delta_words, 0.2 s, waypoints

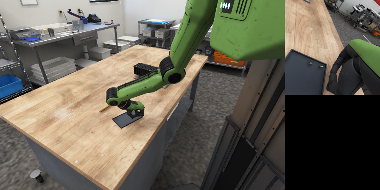R -31 578 675, 8 100 5, 88 -10 46, 0, tips 18 39 106, 19 51 108, 7 45 64, -10 43 57. Base. Camera 606, 0 54 84, 100 0 0

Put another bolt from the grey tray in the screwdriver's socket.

R right 1 up 1 near 1 tipaway 0t501502498i500496498m500500500r500499500 B500500500
